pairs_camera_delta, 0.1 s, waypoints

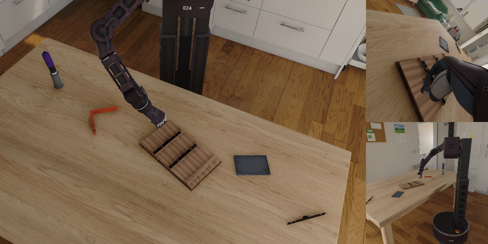R -111 8 1430, -6 61 79, 97 21 -9, 0, tips 15 34 90, 16 45 91, 5 37 53, -9 36 48, -18 35 43. Base. Camera 1208, 6 -62 -79

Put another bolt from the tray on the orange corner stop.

position x=+0 y=-1 z=+0 rotation rx=-0.2 ry=+0.6 rz=-0.6 thumb thumb_x=+0 thumb_y=+3 thumb_z=-1 index index_x=+1 index_y=-5 index_z=-2 ring ring_x=+0 ring_y=+0 ring_z=+0 little little_x=+0 little_y=+0 little_z=+0 | base forward=-51 left=-61 turn_left=-4.7
